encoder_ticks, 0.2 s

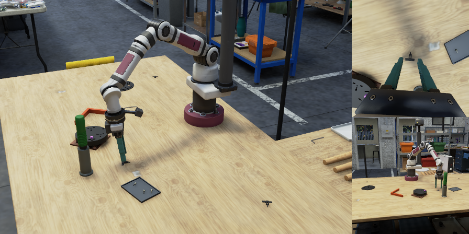R joints -23 53 78 -11 62 21, 422 200 798, -11 4 -99, 32 95 0, 40. Camera 764 1471 1605, -35 -82 -45, -92 40 -1
1787,2656,2940,1923,2759,2292,40

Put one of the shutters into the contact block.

1788,2665,2938,1926,2750,2293,40
